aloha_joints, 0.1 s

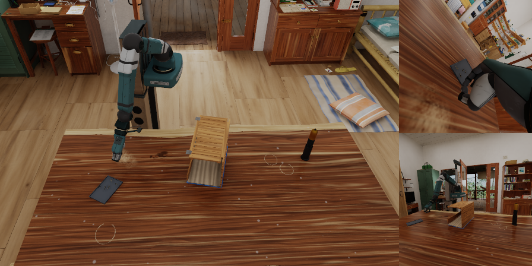R joints 103 51 108 -22 -14, -66 -575 67, -18 -10 -98, -3 -99 11, 0, tips 18 37 106, 19 51 108, 7 43 72. Torso joints 666. Base. Camera 498 -1578 1282, -10 72 -69, 99 14 1
[1.798, 0.882, 1.878, -0.387, -0.252, 0.00, 0.018, 0.037, 0.106, 0.019, 0.051, 0.108, 0.007, 0.043, 0.072, 0.666, 0.000, 0.000, 0.000]

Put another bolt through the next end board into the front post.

[1.831, 0.885, 1.869, -0.382, -0.252, 0.00, 0.018, 0.038, 0.106, 0.019, 0.050, 0.107, 0.007, 0.043, 0.072, 0.666, 0.001, 0.000, 0.000]
